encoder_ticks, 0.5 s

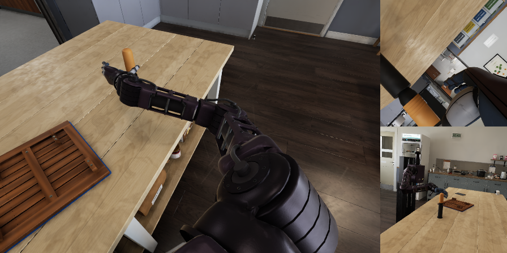R joints 39 47 -36 99 -7 -55 -31, 635 -350 938, 57 -82 -9, 80 58 -17, 81, tips 13 -11 103, 17 88 104, 3 90 105, -11 90 102, -24 88 86. Torso joints 582. Base. Head -51 50. Camera 100 -62 1299, 41 -50 -77, -77 -63 0
2493,2580,1638,3172,1965,1420,1700,81,13,-11,103,17,88,104,3,90,105,-11,90,102,-24,88,86,582,0,0,2048,1471,2617

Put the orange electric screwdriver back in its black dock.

done
